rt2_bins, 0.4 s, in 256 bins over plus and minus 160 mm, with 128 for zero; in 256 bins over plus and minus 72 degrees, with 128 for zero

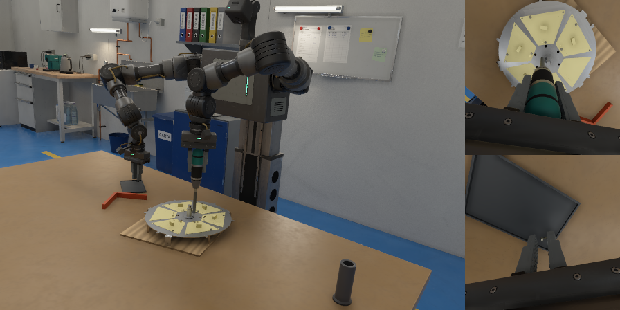R 357 -320 790, 0 0 -100, 17 -99 0, 16. L 484 151 974, 1 0 -100, 70 -71 1, 36. Base. Camera 1362 953 1353, -77 -58 -26, -61 79 7

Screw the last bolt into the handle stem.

0 128 127 120 128 128 129 218 129 127 126 128 128 128 255 128 128 128
